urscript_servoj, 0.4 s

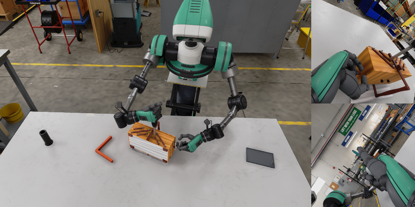R joints 75 11 -25 39 134 -101 14, 556 -64 364, -83 51 20, 54 83 14, 0, tips 68 94 79, 22 33 67, 5 30 59, -11 28 54, -27 34 66. L joints 40 28 -28 87 85 -52 34, 581 29 115, -21 -91 -35, -97 16 17, 5, tips 18 -33 106, 18 -61 108, 7 -44 74, -10 -40 66, -21 -39 59. Torso joints 204. Base. Camera 1273 101 1053, -70 -19 -69, -26 97 -1
servoj([1.3153, 0.2001, -0.4288, 0.6762, 2.3459, -1.7683, 0.2518]) # right
rq_move(255) # right
set_thumb([0.068, 0.094, 0.079]) # right
set_index([0.022, 0.033, 0.067]) # right
set_middle([0.005, 0.030, 0.059]) # right
set_ring([-0.011, 0.028, 0.054]) # right
set_little([-0.027, 0.034, 0.066]) # right
servoj([0.6941, 0.4844, -0.4942, 1.5244, 1.4864, -0.8991, 0.5857]) # left
rq_move(243) # left
set_thumb([0.018, -0.033, 0.106]) # left
set_index([0.018, -0.061, 0.108]) # left
set_middle([0.007, -0.044, 0.074]) # left
set_ring([-0.010, -0.040, 0.066]) # left
set_little([-0.021, -0.039, 0.059]) # left
set_torso([0.204])
set_base([0.000, 0.000, 0.0000])

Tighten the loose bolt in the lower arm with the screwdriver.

servoj([1.3133, 0.1970, -0.4285, 0.6634, 2.3469, -1.7703, 0.2523]) # right
set_thumb([0.064, 0.096, 0.080]) # right
set_index([0.022, 0.034, 0.062]) # right
set_middle([0.005, 0.033, 0.057]) # right
set_ring([-0.011, 0.030, 0.050]) # right
set_little([-0.027, 0.035, 0.062]) # right
servoj([0.6963, 0.4829, -0.4948, 1.5210, 1.4865, -0.8996, 0.5848]) # left
set_thumb([0.018, -0.034, 0.106]) # left
set_middle([0.006, -0.044, 0.074]) # left
set_ring([-0.010, -0.040, 0.065]) # left
set_base([0.000, 0.000, -0.0002])
